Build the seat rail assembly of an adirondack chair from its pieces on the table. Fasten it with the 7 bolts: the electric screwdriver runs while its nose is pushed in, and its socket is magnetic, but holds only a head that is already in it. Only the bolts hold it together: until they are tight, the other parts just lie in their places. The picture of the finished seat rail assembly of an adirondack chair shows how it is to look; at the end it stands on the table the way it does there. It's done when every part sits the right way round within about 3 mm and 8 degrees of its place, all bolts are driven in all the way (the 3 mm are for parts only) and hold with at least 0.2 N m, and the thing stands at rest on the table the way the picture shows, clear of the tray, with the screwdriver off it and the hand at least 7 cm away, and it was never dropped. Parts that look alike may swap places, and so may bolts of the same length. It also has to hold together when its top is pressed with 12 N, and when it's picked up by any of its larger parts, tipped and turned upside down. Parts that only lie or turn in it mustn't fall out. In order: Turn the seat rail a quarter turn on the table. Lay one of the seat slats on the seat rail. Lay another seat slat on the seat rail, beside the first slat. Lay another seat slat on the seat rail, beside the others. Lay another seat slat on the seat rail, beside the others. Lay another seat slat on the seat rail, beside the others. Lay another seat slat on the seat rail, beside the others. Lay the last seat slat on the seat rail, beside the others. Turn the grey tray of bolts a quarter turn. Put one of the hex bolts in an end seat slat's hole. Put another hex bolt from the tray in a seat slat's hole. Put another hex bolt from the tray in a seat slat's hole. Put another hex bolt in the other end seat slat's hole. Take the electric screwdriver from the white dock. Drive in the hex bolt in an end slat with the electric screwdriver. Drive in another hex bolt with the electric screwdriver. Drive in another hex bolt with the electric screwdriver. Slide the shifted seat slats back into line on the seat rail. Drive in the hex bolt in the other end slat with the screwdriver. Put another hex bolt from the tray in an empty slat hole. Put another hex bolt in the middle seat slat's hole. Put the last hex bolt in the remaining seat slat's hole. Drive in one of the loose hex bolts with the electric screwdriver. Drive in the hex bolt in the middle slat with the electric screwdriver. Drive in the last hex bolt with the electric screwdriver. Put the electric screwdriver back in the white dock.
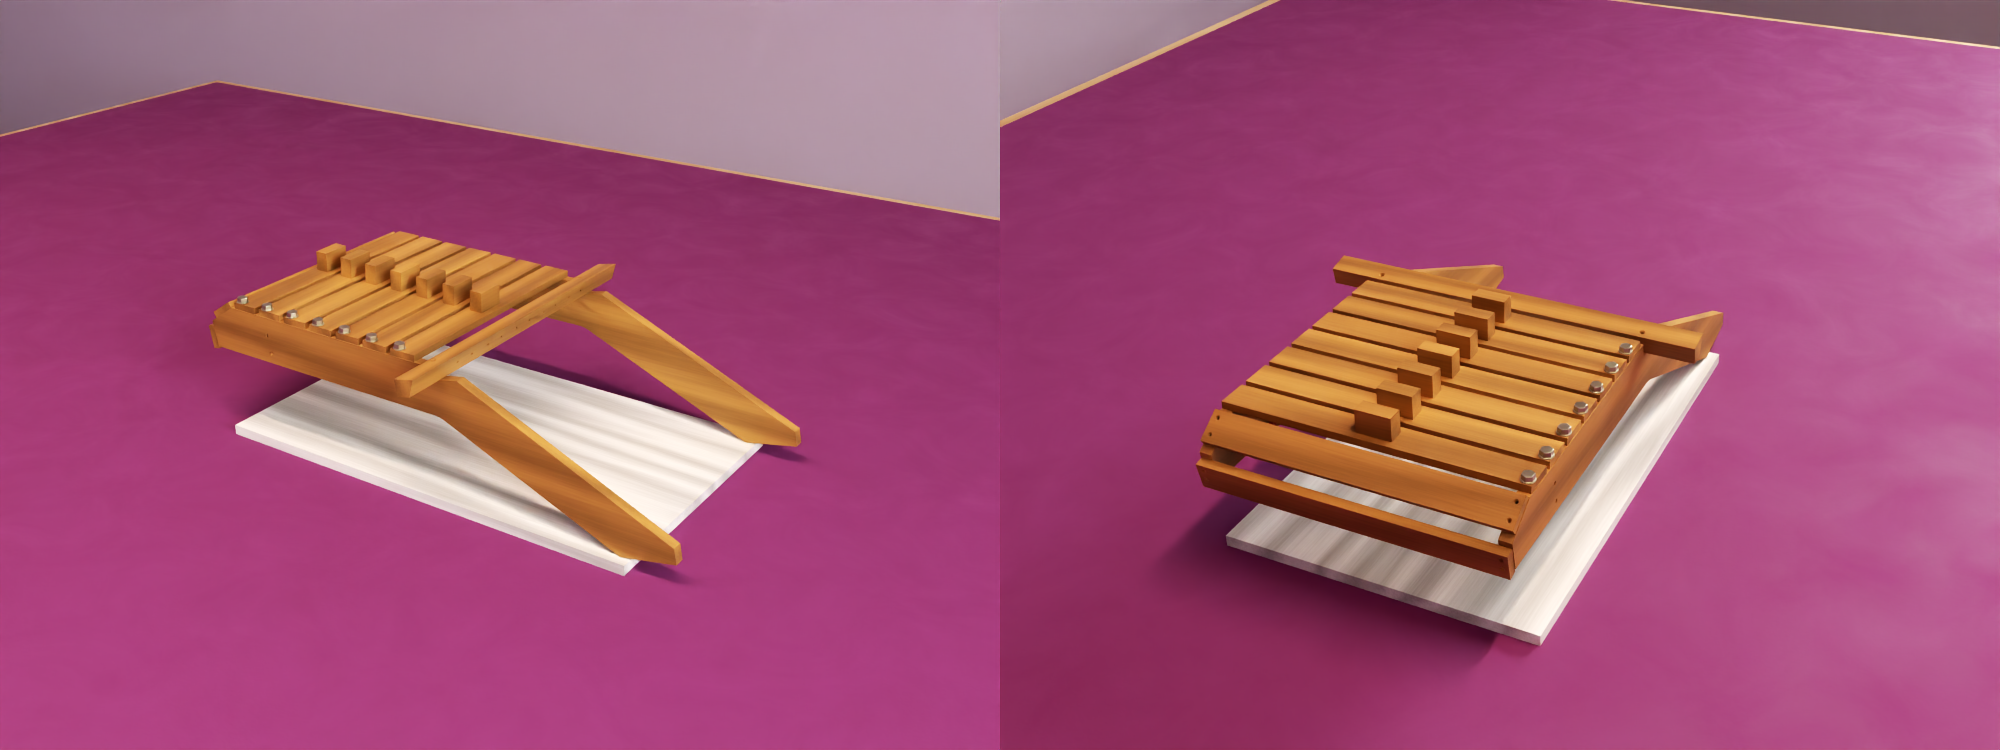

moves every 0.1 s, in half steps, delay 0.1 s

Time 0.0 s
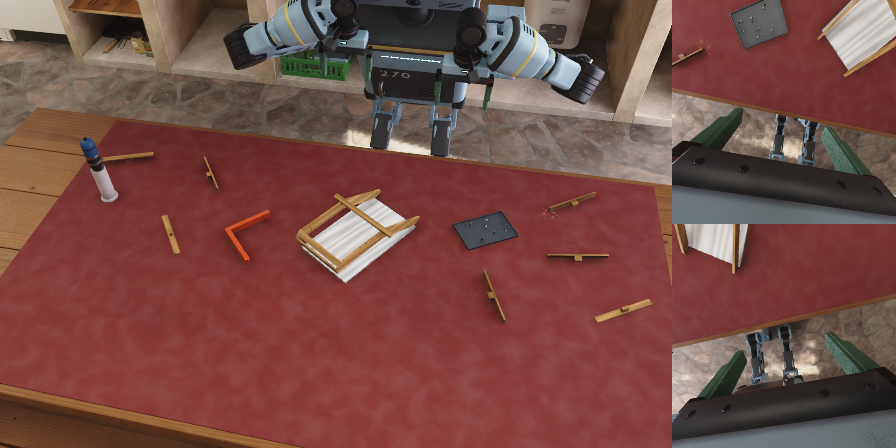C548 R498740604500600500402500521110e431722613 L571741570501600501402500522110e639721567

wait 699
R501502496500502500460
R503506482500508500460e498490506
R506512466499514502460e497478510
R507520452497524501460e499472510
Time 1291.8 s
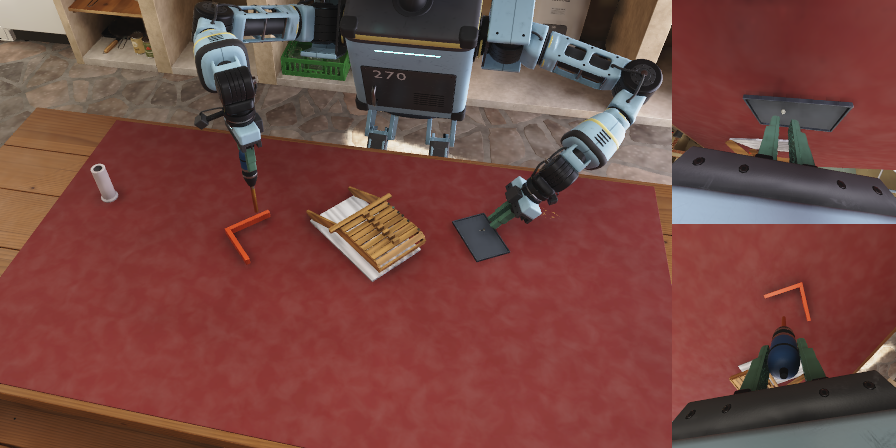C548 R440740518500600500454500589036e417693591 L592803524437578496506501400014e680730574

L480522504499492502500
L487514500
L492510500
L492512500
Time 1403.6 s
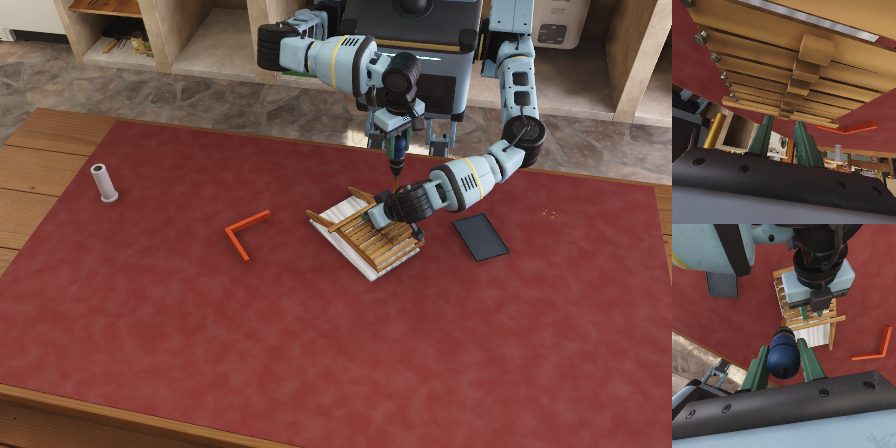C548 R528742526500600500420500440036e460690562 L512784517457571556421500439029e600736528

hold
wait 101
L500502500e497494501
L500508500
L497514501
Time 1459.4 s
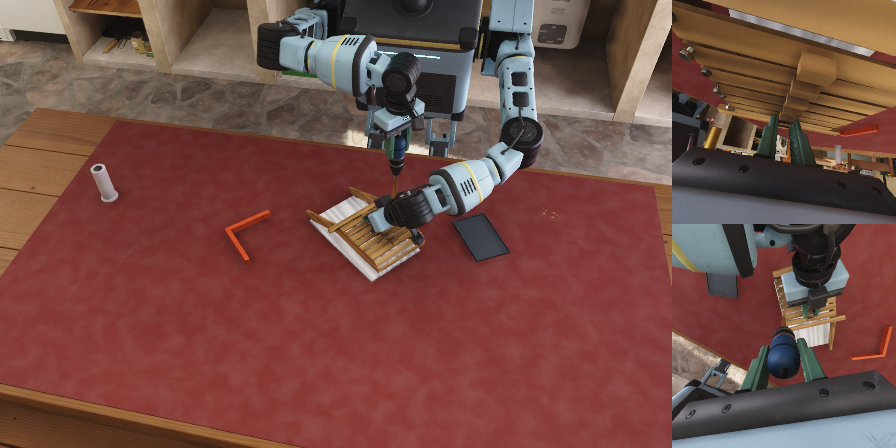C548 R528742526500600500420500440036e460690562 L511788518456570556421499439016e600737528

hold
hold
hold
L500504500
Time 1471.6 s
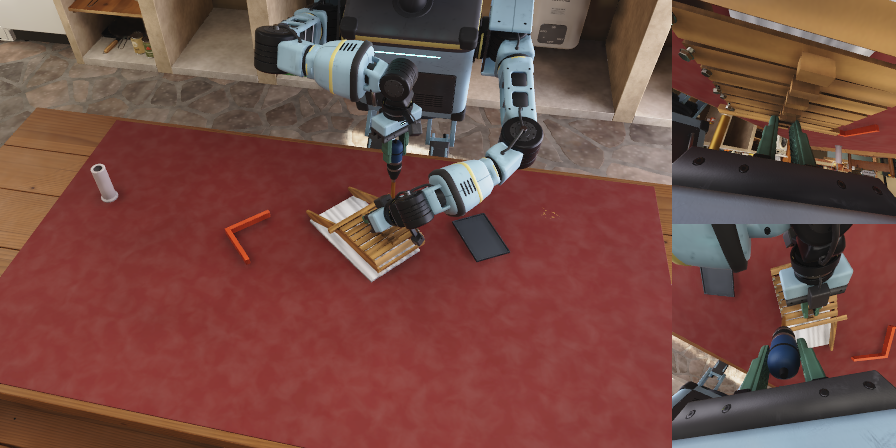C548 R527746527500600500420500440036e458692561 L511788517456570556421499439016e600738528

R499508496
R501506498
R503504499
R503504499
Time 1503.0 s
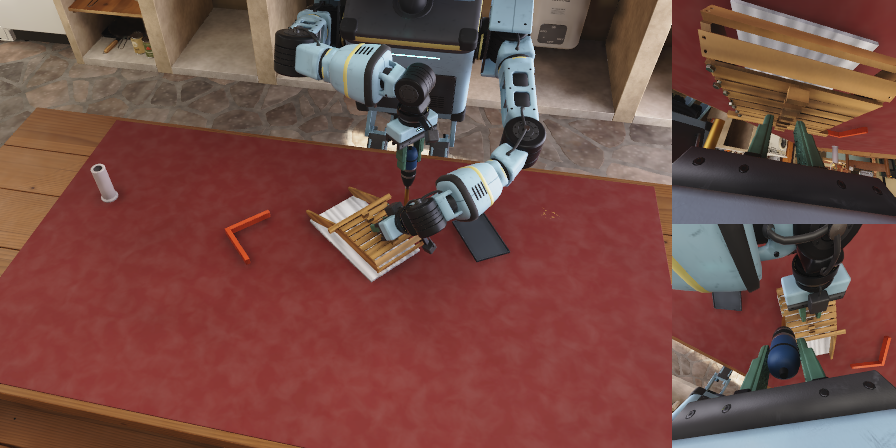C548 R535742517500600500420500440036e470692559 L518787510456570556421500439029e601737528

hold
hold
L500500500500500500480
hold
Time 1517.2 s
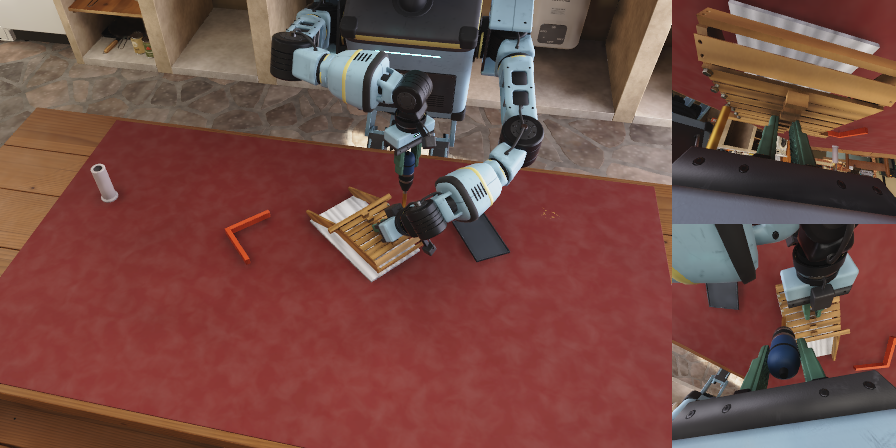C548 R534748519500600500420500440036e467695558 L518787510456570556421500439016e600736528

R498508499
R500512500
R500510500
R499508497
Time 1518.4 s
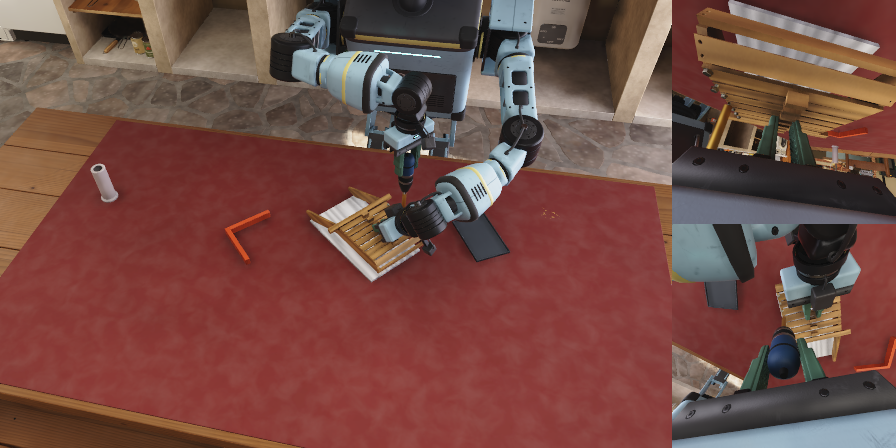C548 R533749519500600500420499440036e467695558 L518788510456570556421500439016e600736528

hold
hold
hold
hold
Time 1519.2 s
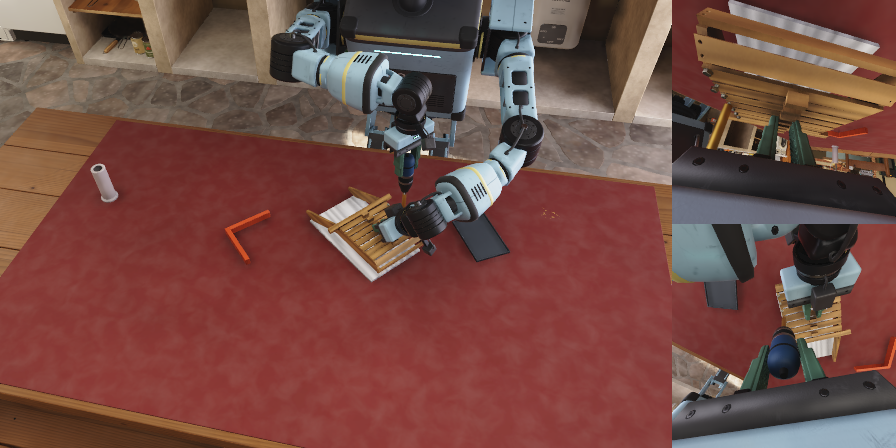C548 R533750519499600500420499440036e467695558 L518788510456570556421500439016e600736528

hold
hold
hold
hold
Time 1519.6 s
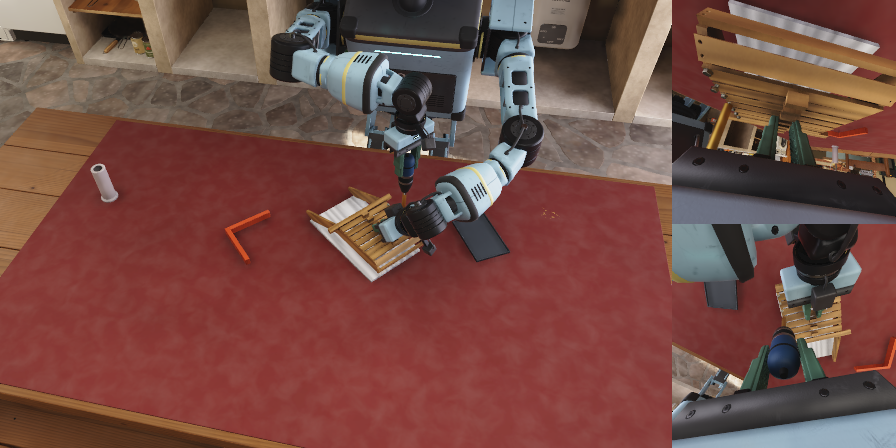C548 R533750519499600500420499440036e467695558 L518788510456570556421500439016e600736528

hold
hold
hold
hold
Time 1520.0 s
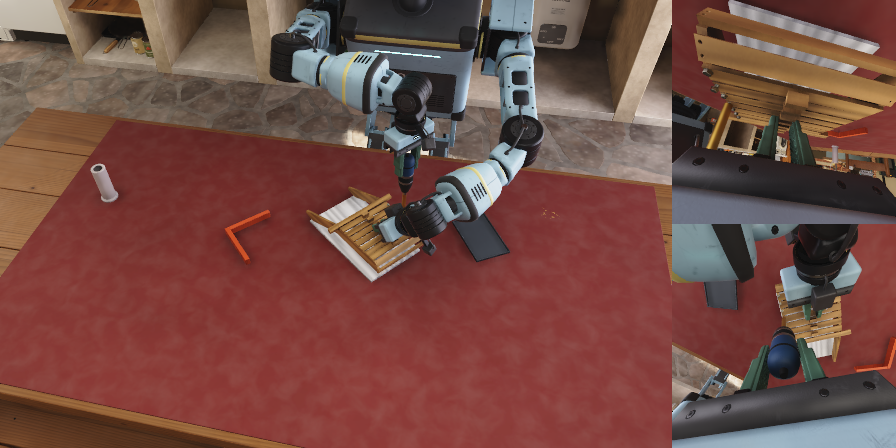C548 R533750519499600500420499440036e467695558 L518788510456570556421500439016e600736528

hold
hold
hold
hold
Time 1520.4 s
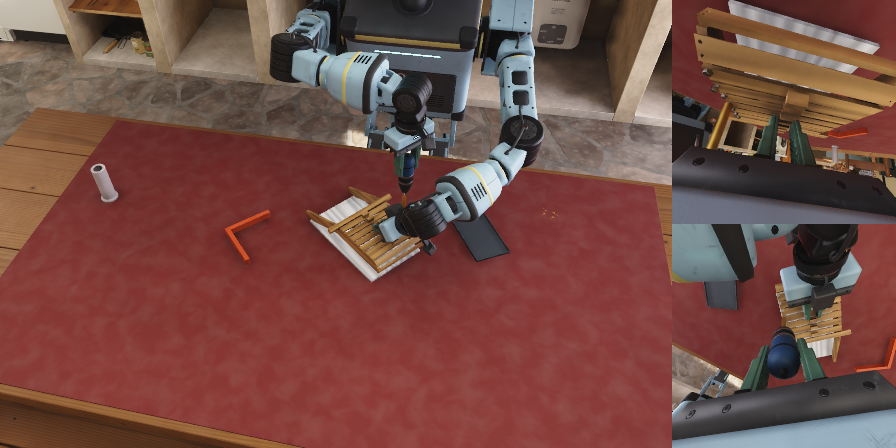C548 R533750519499600500420499440036e467695558 L518788510456570556421500439016e600736528

hold
hold
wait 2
R499504497
R499502497
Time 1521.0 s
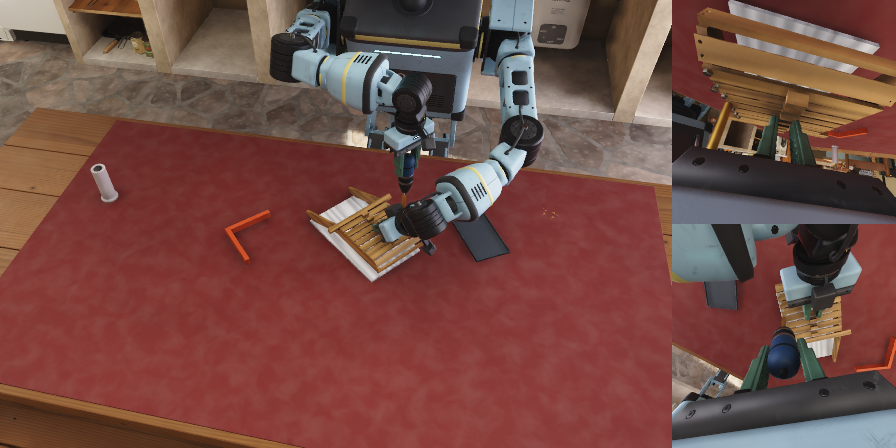C548 R533750519499600500420499440036e467695558 L518788510456570556421500439016e600736528

R501500498
R501502496
R501506496
R501510496
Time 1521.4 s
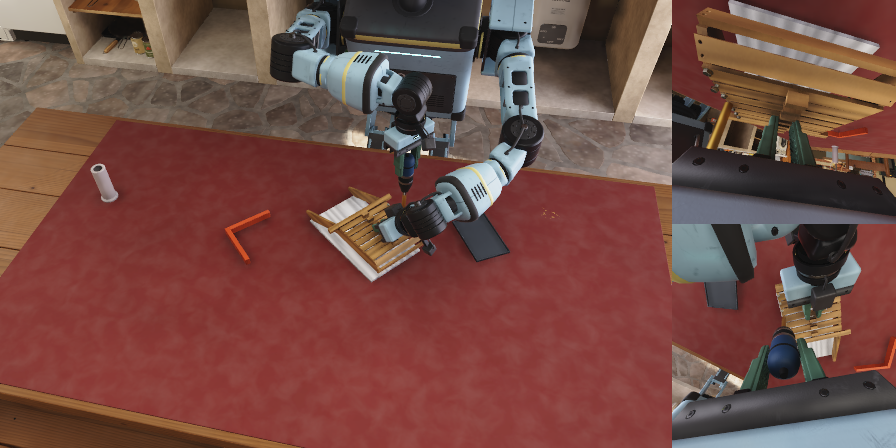C548 R533749519500600500420500440036e467695558 L518788510456570556421500439016e600736528

R503512499
R503512499
R502514501e497500501
hold
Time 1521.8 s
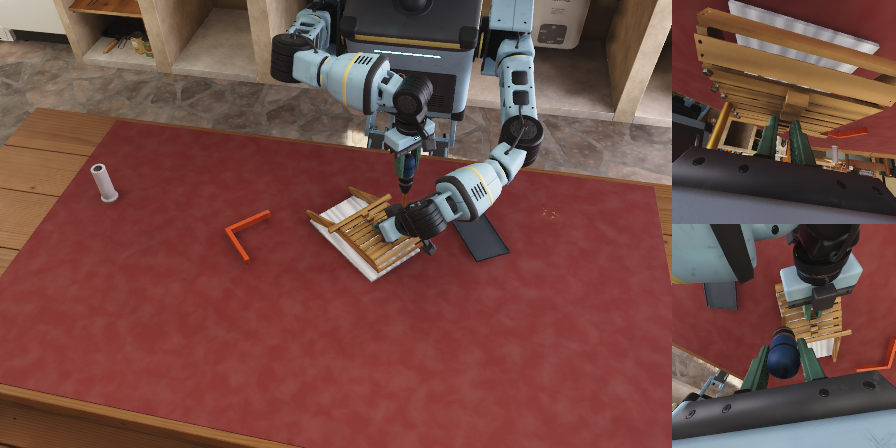C548 R534750519499600500420499440036e467696558 L518788510456570556421500439016e600736528

hold
hold
hold
R501510498
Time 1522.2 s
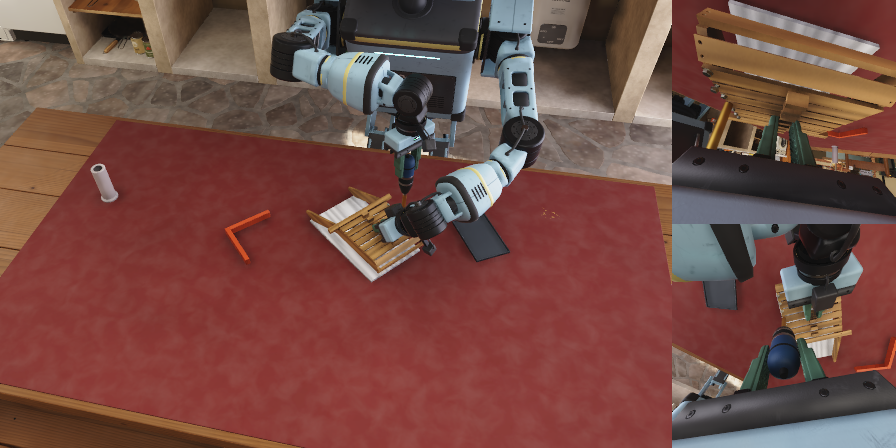C548 R534751519499600500420499440036e467695558 L518788510456570556421500438016e600737528

hold
hold
R501510498501500498500
hold
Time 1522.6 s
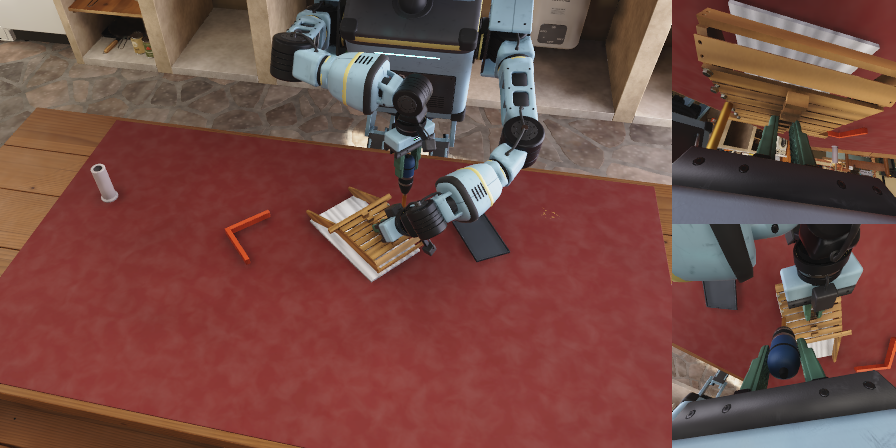C548 R534751519499600500420499439036e467695558 L518788510456570556421500438016e600737528

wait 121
R501504498
R499498497
R498494499
R498490499
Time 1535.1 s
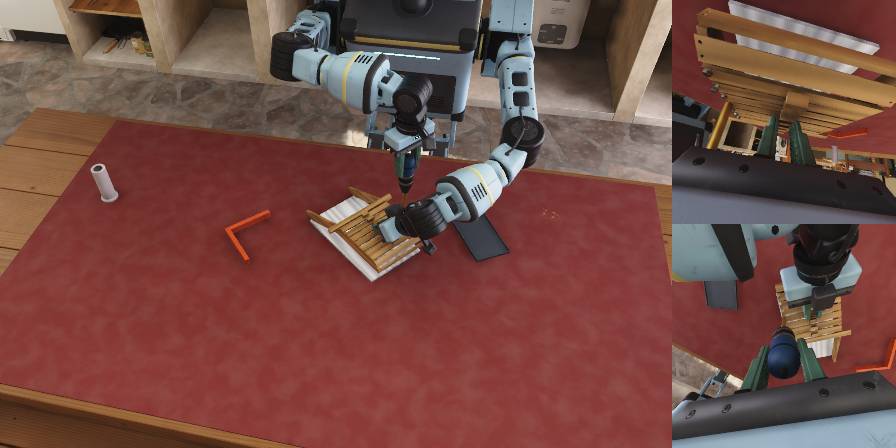C548 R534750519499600500421499439036e467695558 L518788510456570556421500439016e600737528

R500482500
R501470498
R501468498 L503508499
R500470500 L501500498499500497515
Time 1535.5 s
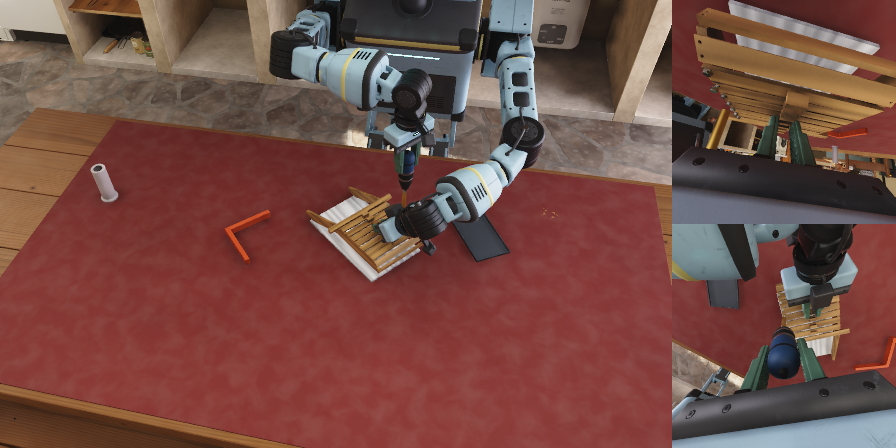C548 R533746519500600500420500439036e467693559 L518788510456570556421500439016e600737528

R500480500 L501498498499500497513
hold
hold
hold
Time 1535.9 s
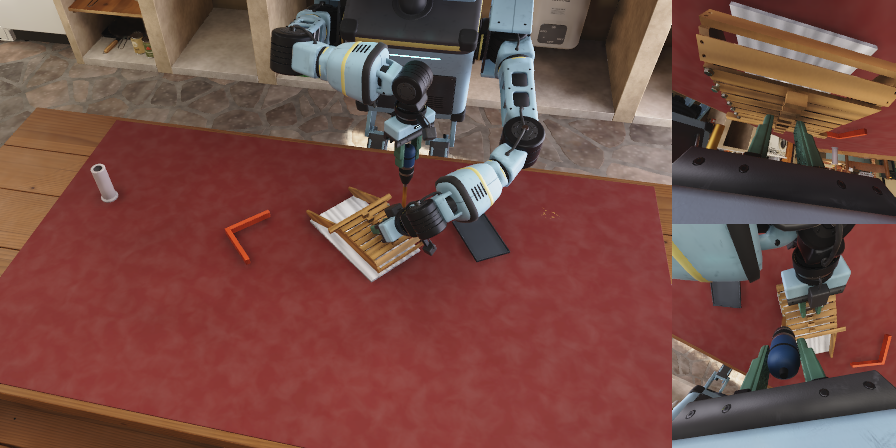C548 R533742519500600500421500439036e468692559 L518787509457571556421500439029e600736528

R504500493 L501492498
R514500481 L503480497
R522498471 L513476485
R526498462 L526480470
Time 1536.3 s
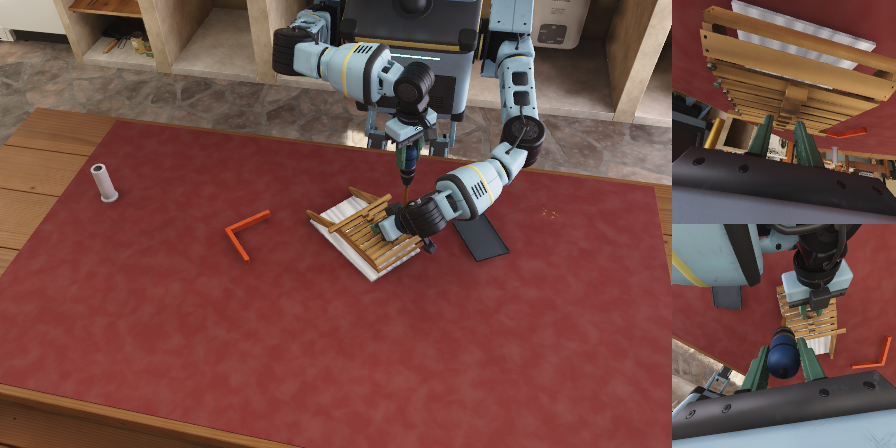C548 R535742517500600500420500439036e470692559 L518785509457571556421500439029e601735528

R525498466 L530490465
R518498474 L523502472
R509498484 L513506485
L503504497
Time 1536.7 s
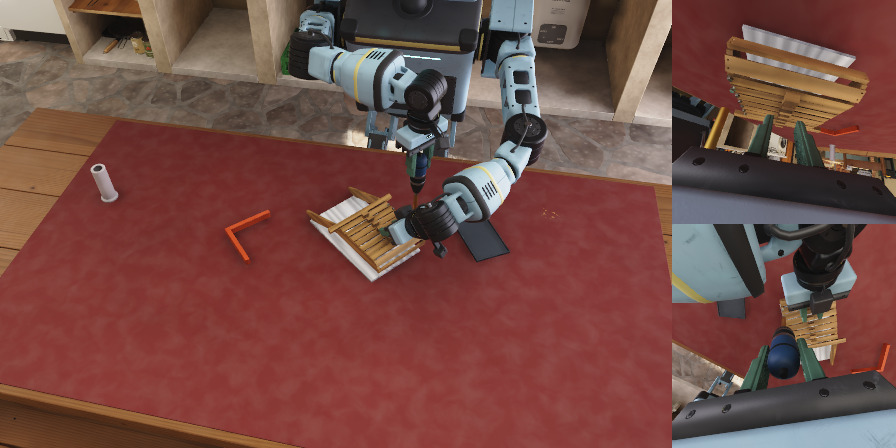C548 R540742511500600500421500439036e479694557 L523783503456571556421500439029e601734527

R500498500
hold
hold
hold
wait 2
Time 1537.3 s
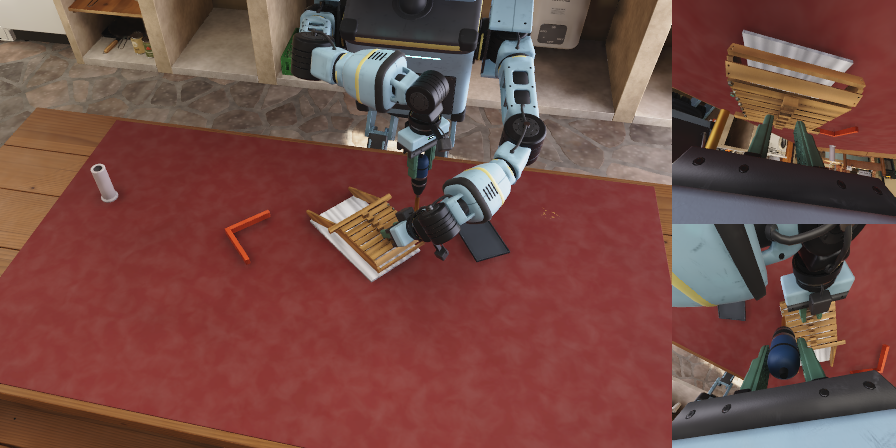C548 R540742510500600500420500439036e480694557 L524783502457571556421500439029e600734527

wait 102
L500506500
L501514498500498500500
L501520498
L500518500
L499512502
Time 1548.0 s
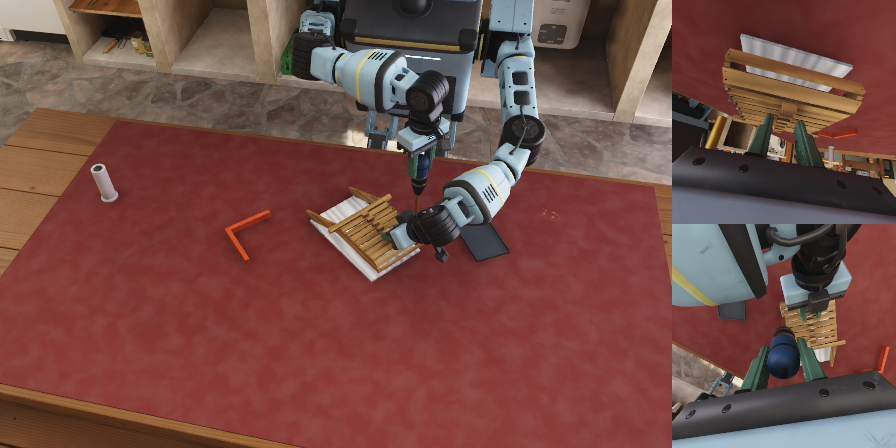C548 R540742510500600500420500439036e480694557 L524786502456571555422500438029e600735528

hold
hold
L500500500500500500480
hold
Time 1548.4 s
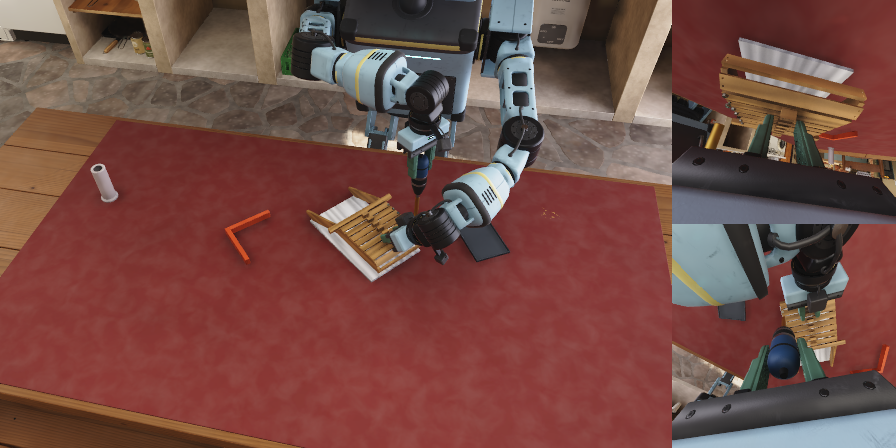C548 R540742510500600500420500439036e480694557 L524787502456571555422500438029e600736528

hold
hold
hold
hold
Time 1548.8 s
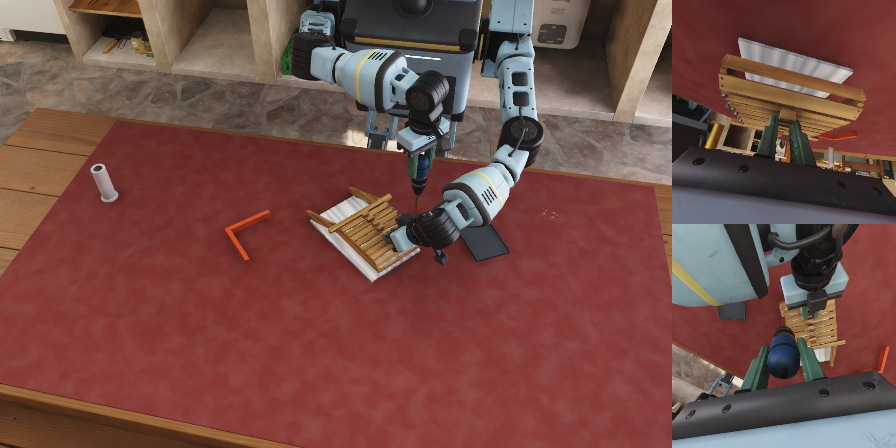C548 R540742510500600500420500439036e480694557 L524788502456571556422500438016e600736528

hold
L498500499
L498500499500502500500
L497502501
hold
L499504502
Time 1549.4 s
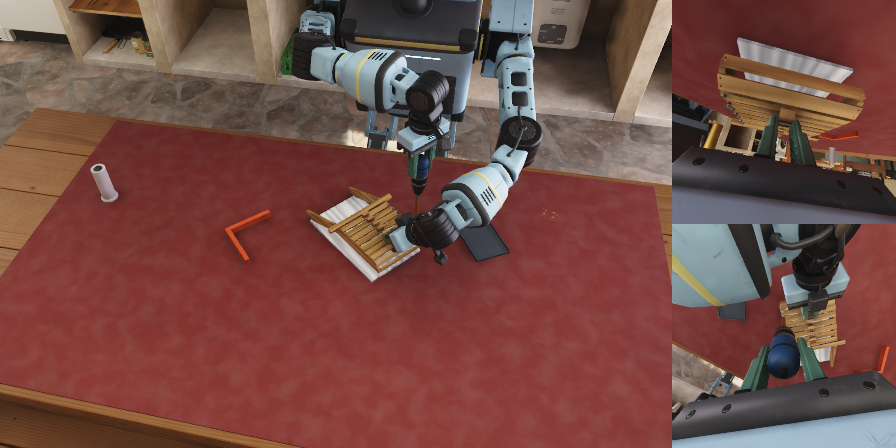C548 R540742510500600500420500439036e480694557 L523788502457571556421500439016e599736528

L500506500
L500510500
L501514498
L501516498
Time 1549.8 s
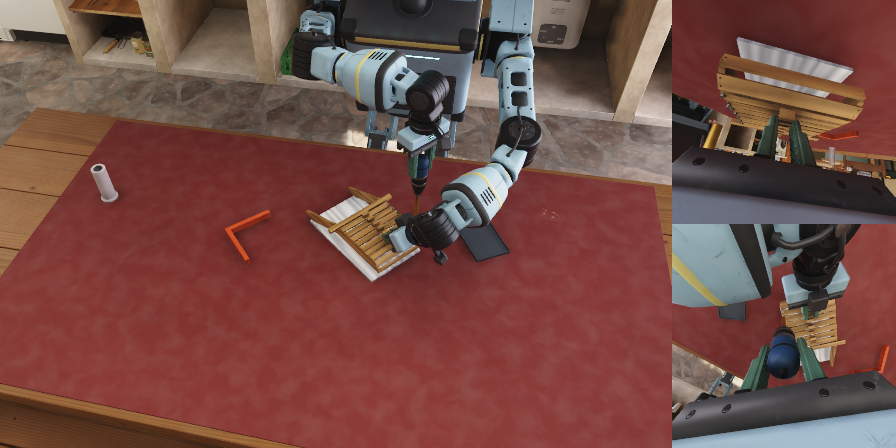C548 R540742510500600500420500439036e480694557 L523788502456570556421500439016e598736528

hold
hold
hold
hold
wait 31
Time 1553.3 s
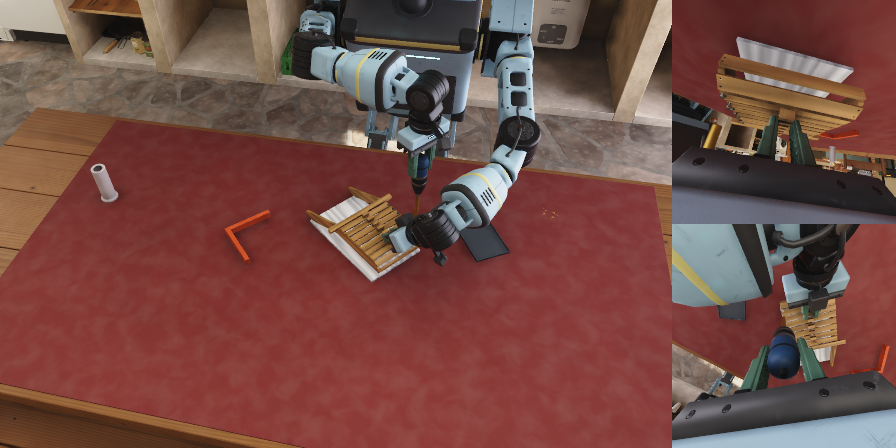C548 R540742510500600500420500439036e480694557 L523788502456570557421500439016e598737528

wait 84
L500512500
L498504499
L497500501
L499500502
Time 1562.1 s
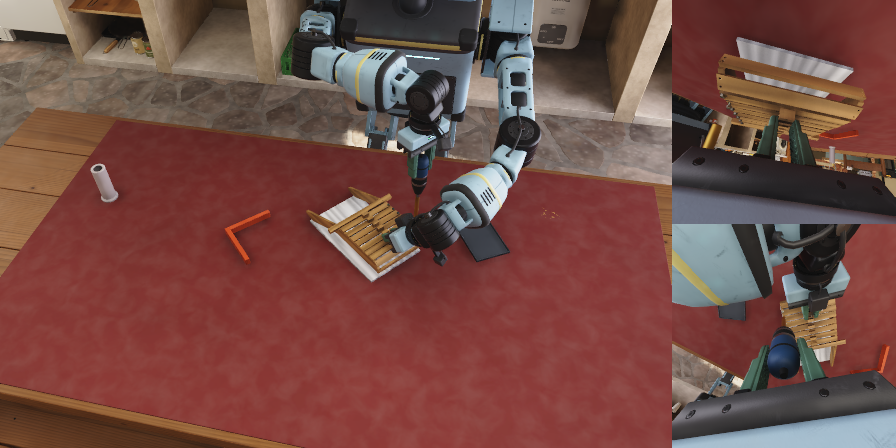C548 R540742510500600500421500439036e480694557 L523788502456570556421500439016e598737528

hold
hold
L502502501
L502506501
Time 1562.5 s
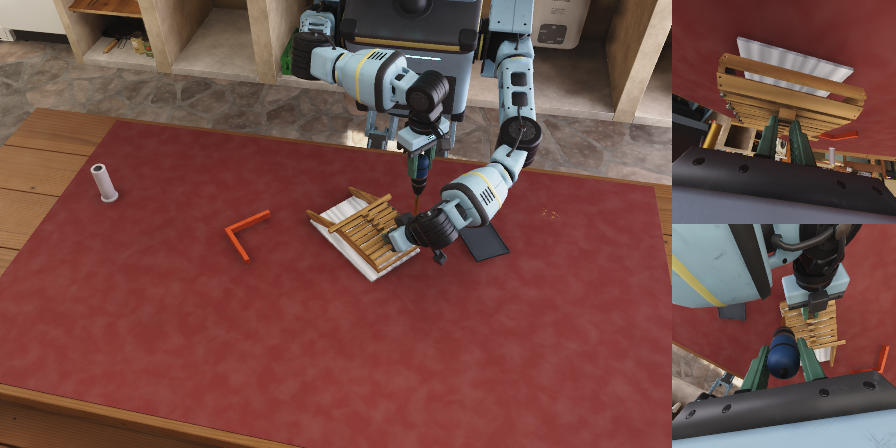C548 R540742510500600500420500439036e480694557 L523788502457571556421500439016e599736528

L502508501
L502512501
L504514501
hold
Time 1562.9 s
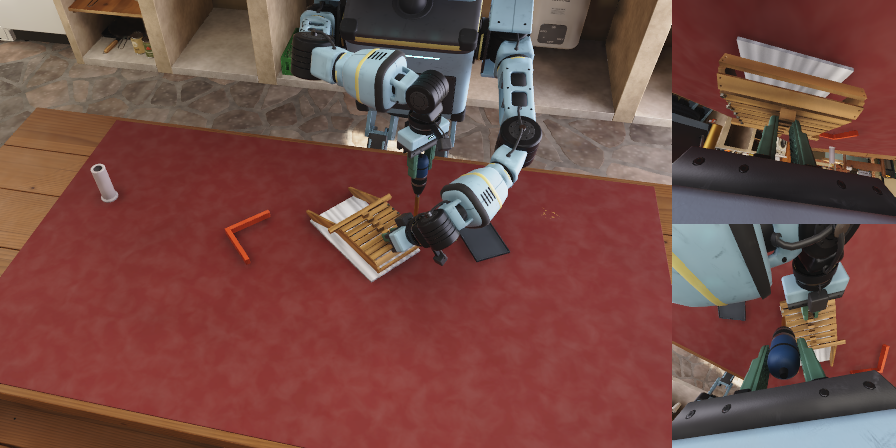C548 R540742510500600500420500439036e480694557 L523788502456570556421500439016e598737528

hold
hold
hold
hold
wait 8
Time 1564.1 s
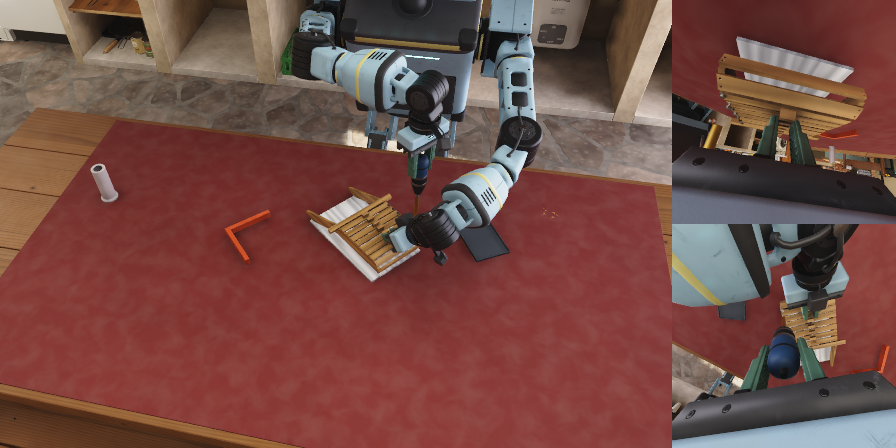C548 R540742510500600500420500439036e480694557 L523788502456570556421499438016e599737528

hold
hold
hold
hold
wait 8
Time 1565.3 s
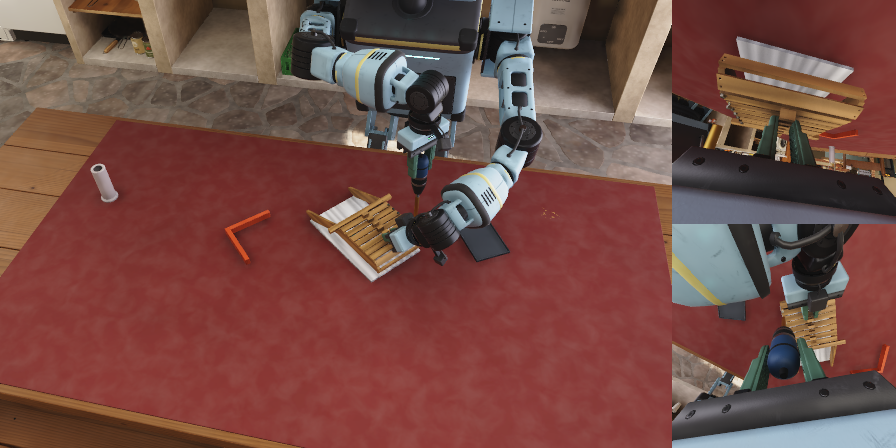C548 R540742510500600500420500439036e480694557 L523788502456570556421499438016e599737528

hold
hold
hold
hold
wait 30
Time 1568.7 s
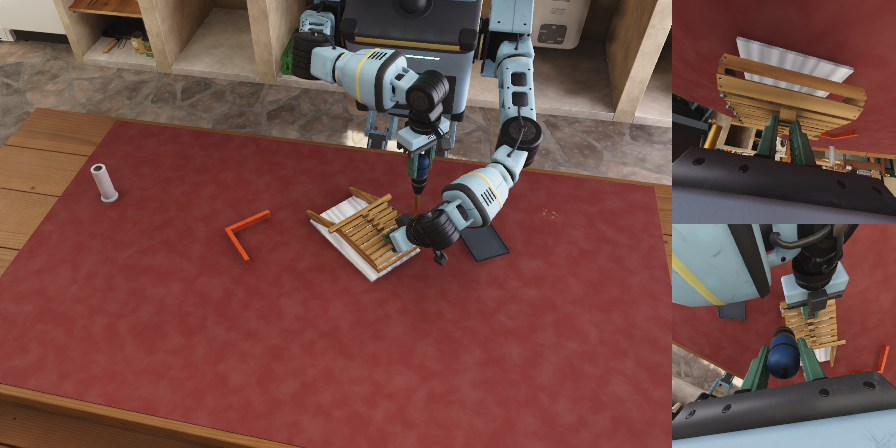C548 R540742510500600500420500439036e480694557 L523788502456570556421499438016e599737528

hold
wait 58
L502508501
L500504500
L500502500
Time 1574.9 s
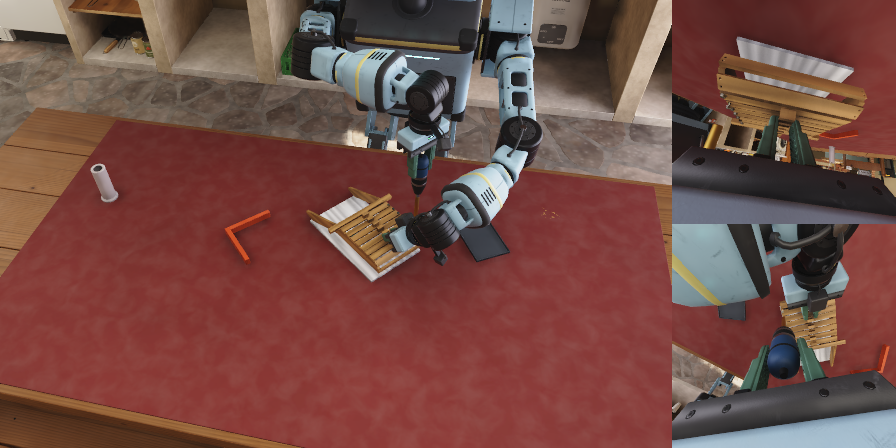C548 R540742510500600500420500439036e480694557 L523788502456570556421500438016e599737528

hold
L502502501
hold
L502506501
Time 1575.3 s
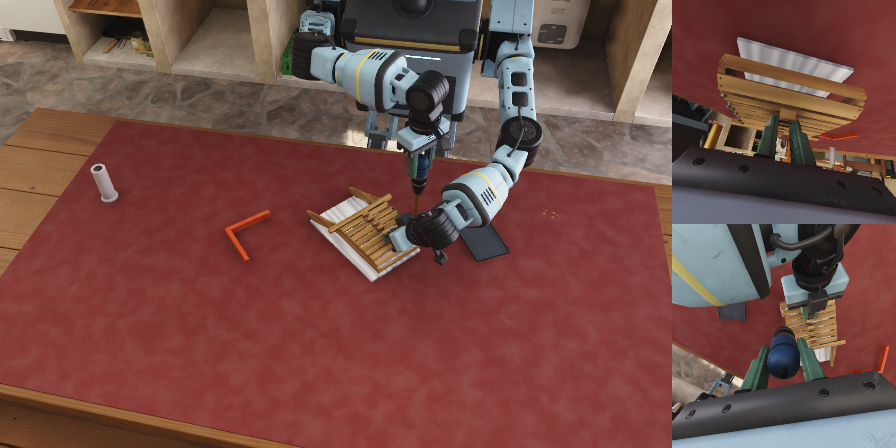C548 R540742510500600500420500439036e480694557 L523788502456571556421500439016e599737528

L504508499
L504510499
L504514499
L504516499
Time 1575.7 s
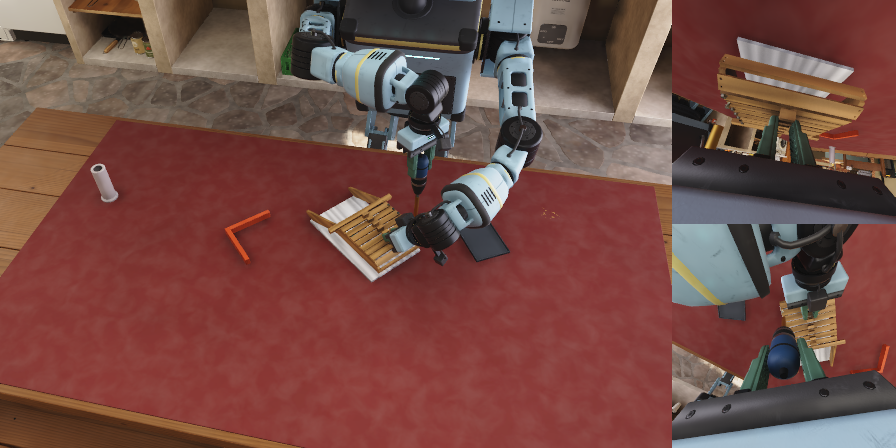C548 R540742510500600500420500439036e480694557 L523788502456570556421500439016e599737528

hold
hold
hold
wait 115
R498506499
